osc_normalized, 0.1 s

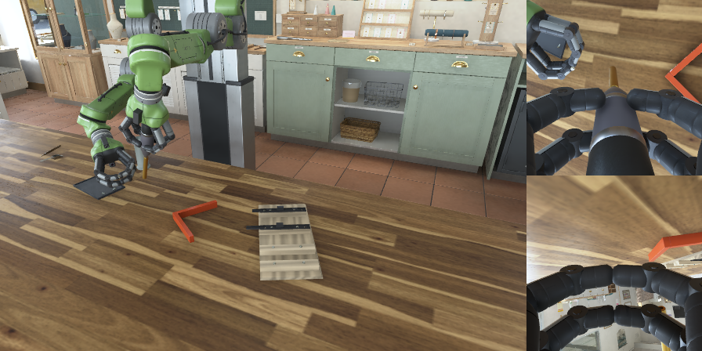R 539 66 83, 41 73 -55, -82 55 11, 0, tips 18 -7 129, 18 6 129, -18 7 129, -18 -7 129. L 557 204 230, -18 -38 -91, -16 92 -35, 15, tips 19 16 130, 18 -14 130, -18 -10 130, -18 12 130. Base. Camera 1219 851 589, -80 -39 -46, -43 90 -1

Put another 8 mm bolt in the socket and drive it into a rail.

[0.012, 0.012, 0.007, -0.008, -0.051, 0.027, 1.00, 0.000, 0.000, 0.000, 0.000, 0.000, 0.000, 0.000, 0.000, 0.000, 0.000, 0.000, 0.000, 0.038, -0.084, 0.016, 0.005, 0.025, 0.009, 1.00, 0.000, 0.000, 0.000, 0.000, 0.000, 0.000, 0.000, 0.000, 0.000, 0.000, 0.000, 0.000, 0.000, 0.000, 0.000]
